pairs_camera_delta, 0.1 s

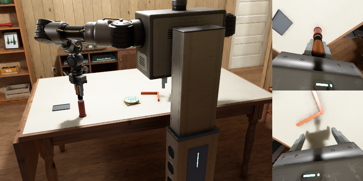R 202 -46 1760, 3 92 39, 26 -39 88, 91. L -342 17 1502, 3 92 39, 78 22 -58, 29. Base. Camera 1509, -3 -92 -39

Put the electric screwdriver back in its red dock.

R: position x=+0 y=+0 z=+0 | L: position x=+0 y=+0 z=+0 rotation rx=-0.1 ry=+0.0 rz=+0.1 grip=-29 | base forward=+0 left=+0 turn_left=+0.0
